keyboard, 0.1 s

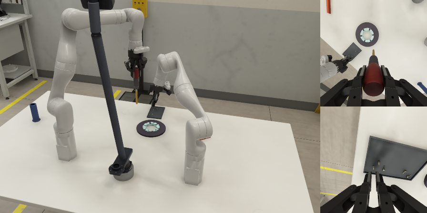R -26 945 1714, -22 97 -1, 4 0 -100, 10. L -122 638 1501, 0 100 0, -81 0 -59, 34. Camera 991, 1 49 87, 100 -2 0

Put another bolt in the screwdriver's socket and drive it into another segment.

R> f1 L> x10
